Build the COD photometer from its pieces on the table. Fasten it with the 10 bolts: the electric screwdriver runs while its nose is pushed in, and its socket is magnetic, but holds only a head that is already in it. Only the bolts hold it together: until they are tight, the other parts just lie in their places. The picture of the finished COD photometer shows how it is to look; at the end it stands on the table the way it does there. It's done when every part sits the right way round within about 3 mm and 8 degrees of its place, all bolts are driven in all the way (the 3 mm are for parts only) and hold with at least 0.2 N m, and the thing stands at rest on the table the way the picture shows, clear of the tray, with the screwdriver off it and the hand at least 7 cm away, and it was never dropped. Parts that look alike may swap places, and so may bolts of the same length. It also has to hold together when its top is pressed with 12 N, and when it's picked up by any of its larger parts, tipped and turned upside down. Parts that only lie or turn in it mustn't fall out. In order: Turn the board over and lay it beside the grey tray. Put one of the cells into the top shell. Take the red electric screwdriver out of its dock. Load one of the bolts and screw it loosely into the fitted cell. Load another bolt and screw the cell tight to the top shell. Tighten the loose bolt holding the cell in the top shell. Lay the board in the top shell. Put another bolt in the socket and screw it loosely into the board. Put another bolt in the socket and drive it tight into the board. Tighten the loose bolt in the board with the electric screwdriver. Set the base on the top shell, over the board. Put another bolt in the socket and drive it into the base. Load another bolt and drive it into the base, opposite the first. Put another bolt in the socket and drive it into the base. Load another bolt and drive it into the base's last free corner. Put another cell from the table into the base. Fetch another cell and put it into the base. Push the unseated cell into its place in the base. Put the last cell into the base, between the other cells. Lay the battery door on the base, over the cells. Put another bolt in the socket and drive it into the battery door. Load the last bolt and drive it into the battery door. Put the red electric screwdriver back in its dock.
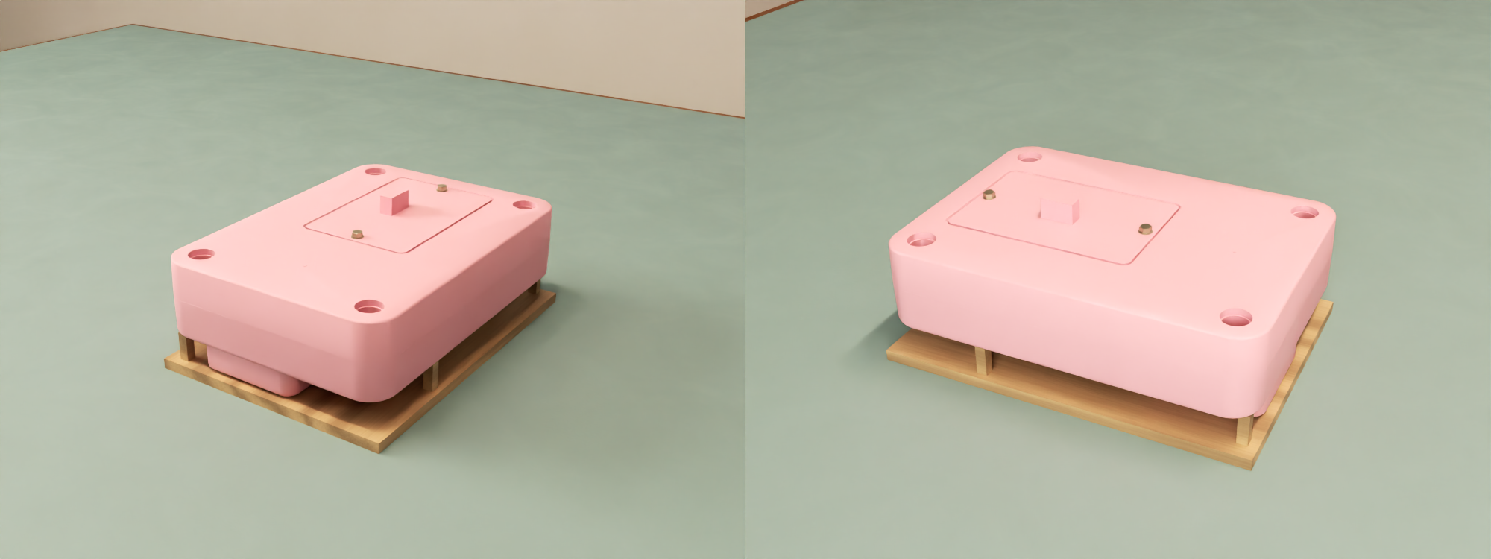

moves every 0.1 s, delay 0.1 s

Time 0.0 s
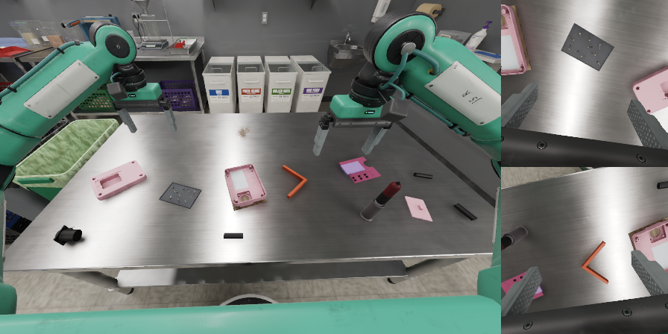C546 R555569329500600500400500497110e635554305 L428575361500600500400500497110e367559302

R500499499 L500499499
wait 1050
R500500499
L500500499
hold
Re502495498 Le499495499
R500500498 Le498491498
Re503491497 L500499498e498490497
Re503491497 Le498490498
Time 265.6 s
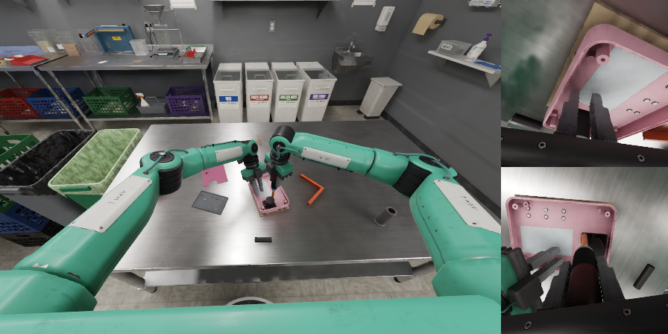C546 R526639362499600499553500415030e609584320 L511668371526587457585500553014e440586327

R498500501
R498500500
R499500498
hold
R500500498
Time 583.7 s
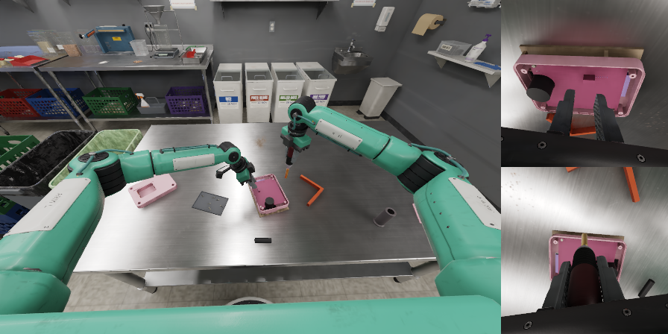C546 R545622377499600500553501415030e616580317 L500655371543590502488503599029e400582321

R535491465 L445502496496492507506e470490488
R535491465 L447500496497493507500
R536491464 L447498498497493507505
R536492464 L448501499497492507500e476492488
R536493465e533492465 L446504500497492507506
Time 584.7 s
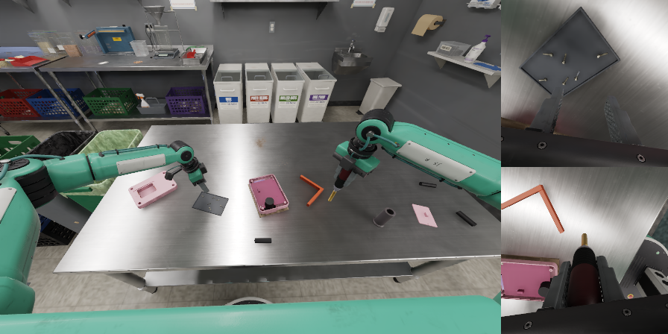C546 R583615342499600500553500415030e652573279 L443658371520598502459507591055e372573305

R520496481 L444500500498492507500
R510498489 L444502499499492507500e484494485
L443503499499491507500
L444502499499491507500
L446500499499492506504
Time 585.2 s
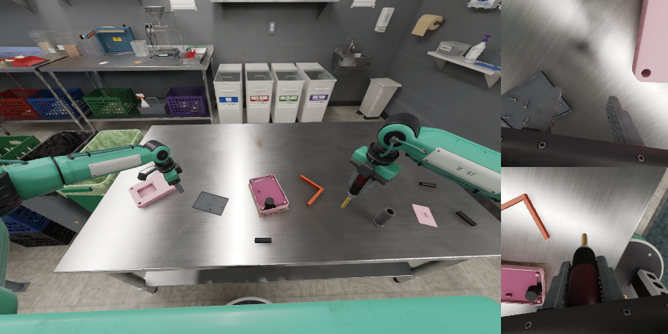C546 R589615337499600499553500415030e655570272 L414659371508600501445503583055e363570296

L446501498500492507500e489495488
L448503496500492507497
L452506497500492506500
L458508498500493505500
R500499499 L472512499500496504500
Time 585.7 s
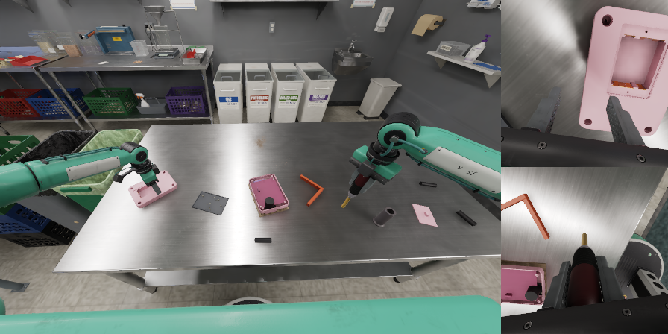C546 R589614337499600499553500415030e655570273 L388661370497600501434497575056e357569290

L487515499
L497512499
L500505499
hold
hold
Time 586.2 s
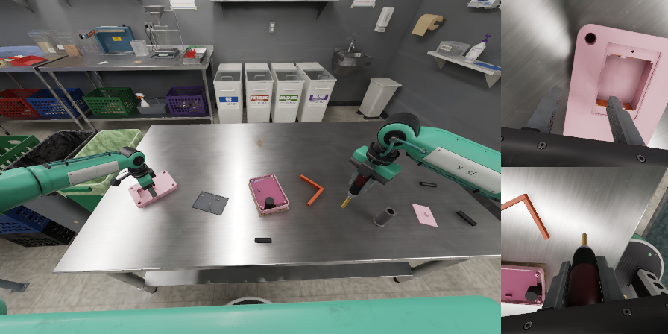C546 R589614337499600499553500415030e655570272 L385666370495600501433496574056e358571290

R500498499
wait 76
L500500499
L500505500501499500500e504500505
L500512501
L500516501
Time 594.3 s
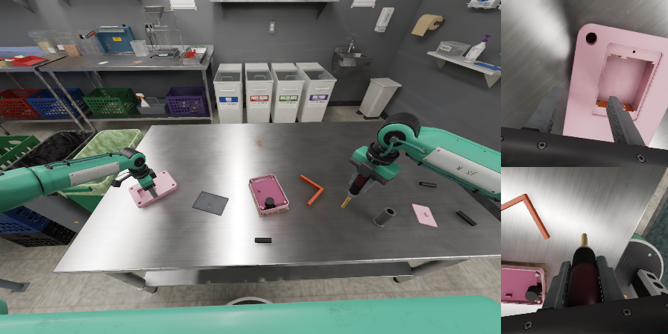C546 R589615337499600499553500415030e655570272 L385669371495600502432495573056e359572291

L500517499
L500514500
L500512500
L500507499
L500502499
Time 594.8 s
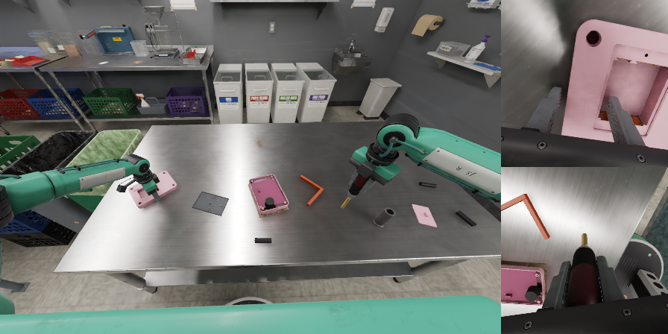C546 R589615337499600499553500415030e655570272 L385676371495600502432496573056e361576292

hold
L500499499500500500464
hold
hold
hold
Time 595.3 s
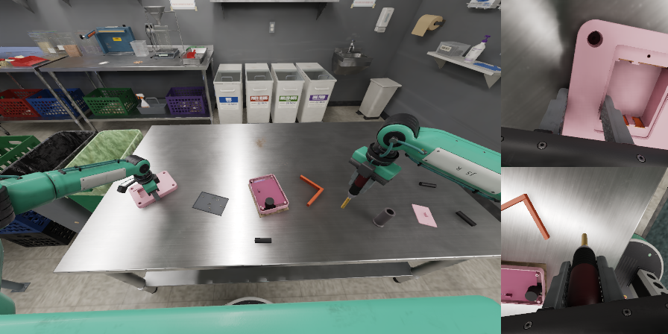C546 R589615337499600499553500415030e655570272 L385676371495600501432496573039e361576293

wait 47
L500492499
L501481500
L508475501501504501500
L519476500500509501500
L529482498499513500500e505492509
L535488498499516500500
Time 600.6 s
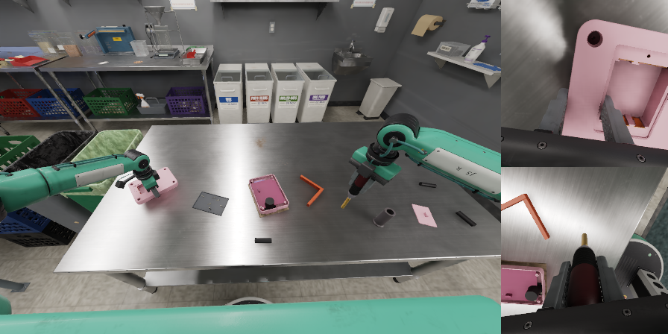C546 R589615337499600499553500415030e655571272 L390667371495600502439495579039e360571293

L540493497499518500500
L542495498499519500500
L542497499499520499500e516500518
L540498499500519499500
L540496500500519500500
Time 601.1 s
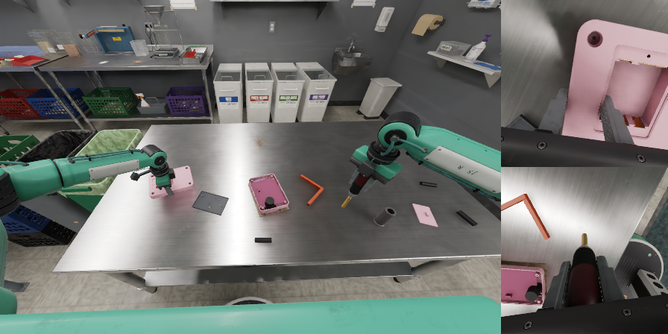C546 R589614337499600499553500415030e655570272 L411664370496600501468498595039e366570300

L540494500500519500500
L540493500500519499500e520499518
L540494499500519499500
L539494500500519500500
L538496500499519500500
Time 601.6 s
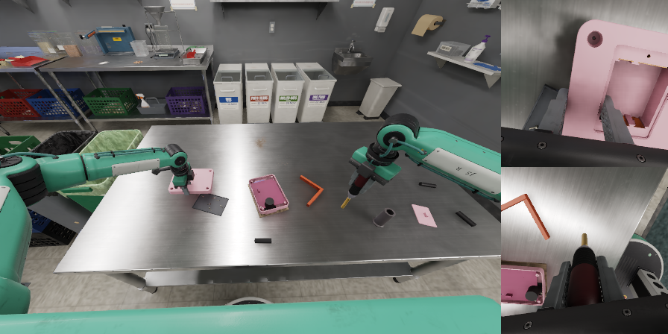C546 R589615337499600499553500415030e655571272 L432664371497600501503499600039e375572309

L538494500500518499500
L540494498500518499500e524499518
L542494497500519500500
L543494498500520500500
L542494500500519499500
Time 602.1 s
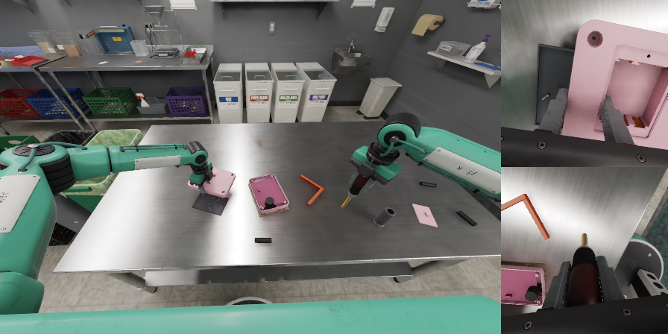C546 R589614337499600499553500415030e655570272 L453660371497600501537500593039e388570317

L542494500500519499500
L541493500500518499500e532500515
L541493499500519499500
L540494499500519499500
L539495499500519499500
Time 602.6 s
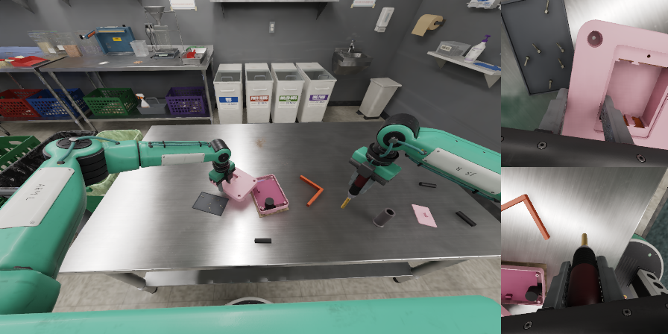C546 R589615337499600499553500415030e655571272 L475659371499600501567500575039e403572324

L539494501500519499500e534501511
L540495501500519499500
L540495500501519499500
L539495499501518499500
L537496499500517499500
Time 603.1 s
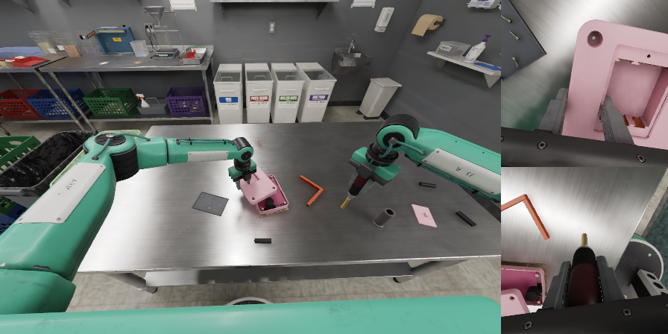C546 R588615337499600499553500415030e655570272 L496657372499600500588500547039e420573329

L532500500500515499500e533504505
L521508500501511499500
L508516498
L500515497
hold
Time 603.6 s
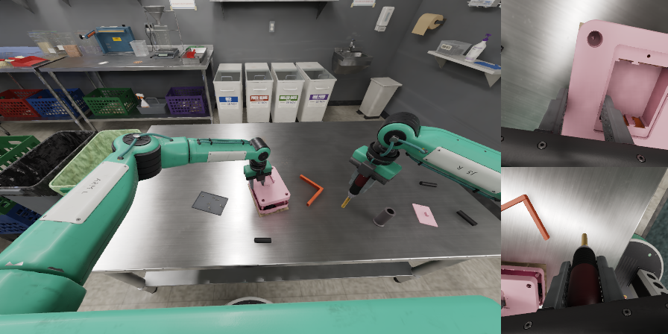C546 R588614337499600499553500415030e654570272 L507660371500600501595500530039e429576329

L499500499500500500500
hold
hold
hold
hold
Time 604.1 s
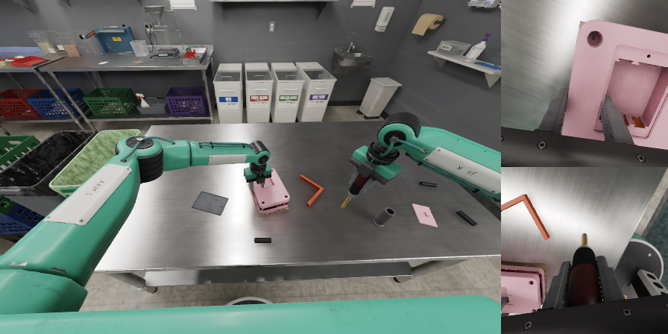C546 R588614337499600499553500415030e655570272 L507661372500600500595500530039e430576329

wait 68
L500499498500500499500
L501503496499501498500
L502507495499501497500
L501507496499500497500
L500505497500500497500
L500504497
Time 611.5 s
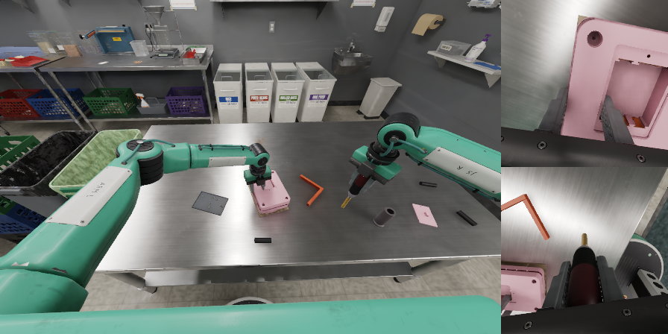C546 R588614337499600499553500415030e655570272 L508664370503600499596497529039e429579329

L500503498
L499501499
L498500499
L497500500
L496500501
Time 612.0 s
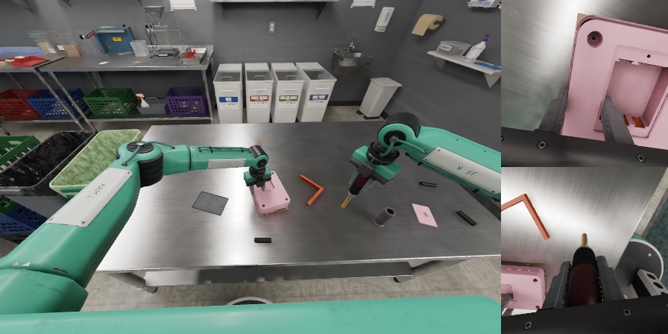C546 R588614337499600499553500415030e655570272 L508666370504600500596496529039e428579329

L497500500499500501500
L498501499500500502500
hold
L498502498501500501500
L498503498501500501500
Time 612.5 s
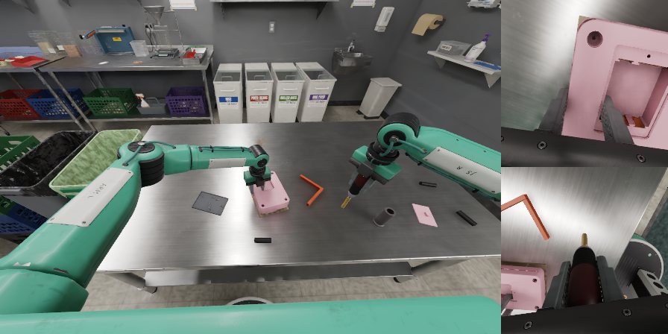C546 R588614337499600499553500415030e654570272 L508666371502600499596498529039e429579329

L499504498501500502514
L499504498501500502511
hold
hold
hold
